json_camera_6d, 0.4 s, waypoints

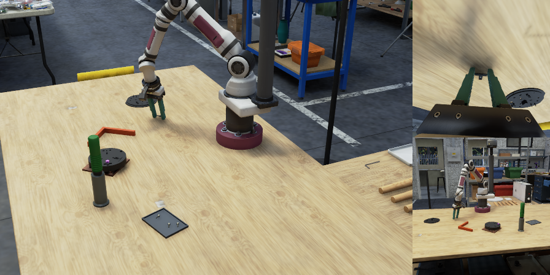R -189 -88 2012, 12 75 65, -90 -20 39, 30. Camera 1605, -1 -89 -45
{"arm": {"position": [-0.189, -0.088, 2.012], "rotation": [-0.424, 0.630, -0.651, -0.898, -0.196, 0.395], "gripper": 0.030}}

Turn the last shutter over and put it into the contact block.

{"arm": {"position": [-0.187, -0.087, 2.015], "rotation": [-0.441, 0.425, -0.790, -0.897, -0.199, 0.394], "gripper": 0.027}}
